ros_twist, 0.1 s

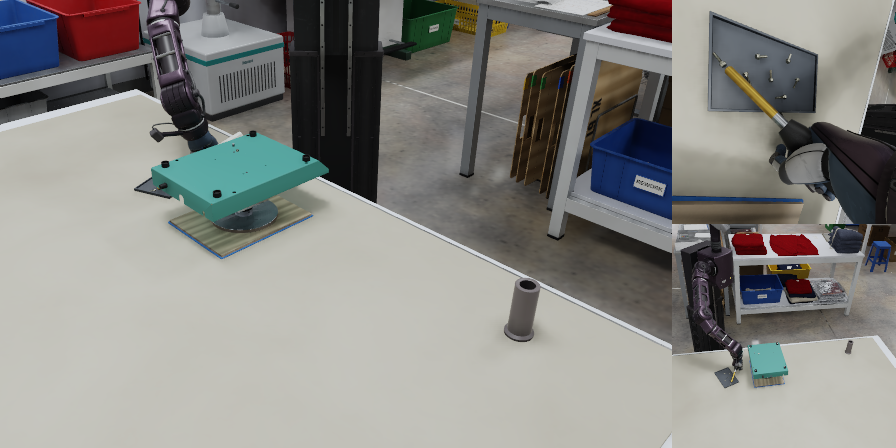R 461 -269 23, 45 47 -76, -81 -14 -56, 0, tips 29 54 86, 17 31 58, 5 29 58, -8 26 55, -18 25 53. Base. Camera 1779 8 705, -86 0 -51, -1 100 1

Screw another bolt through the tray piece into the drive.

twist: {linear: {x: 0.000, y: 0.001, z: -0.015}, angular: {x: -0.01, y: 0.06, z: 0.00}}
gripper: {position: 0.000}
thumb: {thumb_x: 0.000, thumb_y: 0.000, thumb_z: 0.000}
index: {index_x: 0.000, index_y: 0.000, index_z: 0.000}
middle: {middle_x: 0.000, middle_y: 0.000, middle_z: 0.000}
ring: {ring_x: 0.000, ring_y: 0.000, ring_z: 0.000}
little: {little_x: 0.000, little_y: 0.000, little_z: 0.000}
cmd_vel: {linear: {x: 0.000, y: 0.000}, angular: {z: 0.00}}
